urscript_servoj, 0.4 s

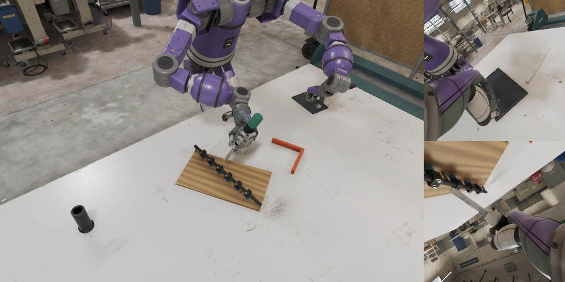R joints 91 55 -80 101 -18 -78 -14, 633 -395 961, 40 -89 21, 88 30 -37, 0, tips 35 64 103, 20 38 68, 5 37 67, -9 35 61. L joints 108 25 -99 66 103 -106 -151, 484 177 783, -2 1 -100, 97 -22 -2, 0, tips 18 -41 106, 19 -54 108, 7 -45 63, -10 -43 56. Torso joints 371. Base. Camera 1149 -800 1596, -61 39 -69, 53 85 1
servoj([1.5891, 0.9629, -1.3965, 1.7687, -0.3164, -1.3627, -0.2507]) # right
rq_move(255) # right
set_thumb([0.035, 0.064, 0.103]) # right
set_index([0.020, 0.038, 0.068]) # right
set_middle([0.005, 0.037, 0.067]) # right
set_ring([-0.009, 0.035, 0.061]) # right
servoj([1.8855, 0.4411, -1.7194, 1.1490, 1.8007, -1.8557, -2.6296]) # left
rq_move(255) # left
set_thumb([0.018, -0.041, 0.106]) # left
set_index([0.019, -0.054, 0.108]) # left
set_middle([0.007, -0.045, 0.063]) # left
set_ring([-0.010, -0.043, 0.056]) # left
set_torso([0.371])
set_base([0.000, 0.000, 0.0000])

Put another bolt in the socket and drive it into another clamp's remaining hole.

servoj([1.5907, 0.9632, -1.3942, 1.7725, -0.3072, -1.3551, -0.2547]) # right
set_thumb([0.034, 0.064, 0.102]) # right
set_index([0.022, 0.046, 0.057]) # right
set_middle([0.005, 0.045, 0.060]) # right
set_ring([-0.011, 0.044, 0.053]) # right
servoj([1.9177, 0.4453, -1.7292, 1.2457, 1.7141, -1.8187, -2.6451]) # left
set_thumb([0.019, -0.046, 0.104]) # left
set_index([0.020, -0.048, 0.105]) # left
set_middle([0.007, -0.045, 0.062]) # left
set_ring([-0.010, -0.042, 0.056]) # left
